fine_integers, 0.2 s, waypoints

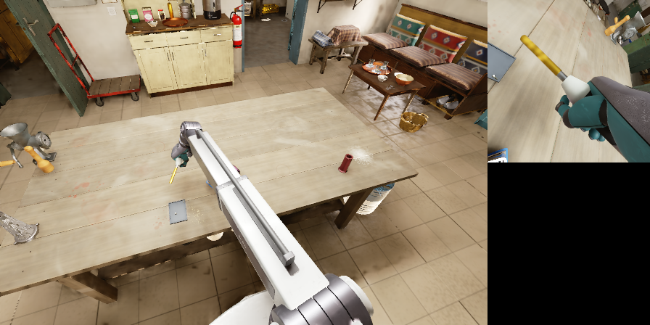R 806 223 120, 8 -24 -97, 29 93 -21, 0, tips 37 65 102, 19 31 75, 6 29 74, -8 25 72, -21 28 72. Base. Camera 32 150 904, 65 -19 -73, -27 -96 0
80580,22323,11964,4209,29765,-3520,0,3717,6526,10178,1921,3091,7548,576,2880,7395,-847,2486,7208,-2060,2761,7188,0,0,0

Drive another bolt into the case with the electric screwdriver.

79271,20750,11510,6508,30230,-3260,0,3449,7493,9553,1931,2997,5349,546,2972,6396,-747,2686,5308,-1763,2775,4609,1,-4,1
